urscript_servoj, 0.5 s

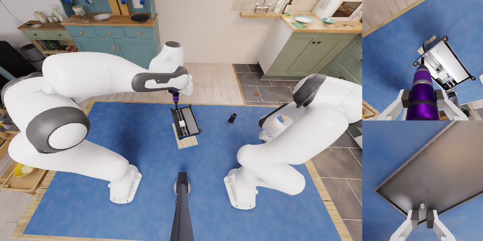R joints -34 21 -7 154 23 6 -50, 330 -641 20, 0 0 -100, -22 -97 0, 12. L joints 20 -8 16 124 2 63 10, 469 57 353, 1 0 -100, -42 -91 -1, 37. Camera -89 3 901, 55 2 -83, 4 -100 0
servoj([-0.6016, 0.3582, -0.1142, 2.6926, 0.3984, 0.1029, -0.8746]) # right
rq_move(217) # right
servoj([0.3527, -0.1390, 0.2771, 2.1695, 0.0322, 1.0983, 0.1807]) # left
rq_move(138) # left

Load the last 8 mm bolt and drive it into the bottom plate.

servoj([-0.6104, 0.3688, -0.1036, 2.6890, 0.4032, 0.0949, -0.8787]) # right
servoj([0.3530, -0.1374, 0.2766, 2.1761, 0.0362, 1.0910, 0.1786]) # left
rq_move(255) # left
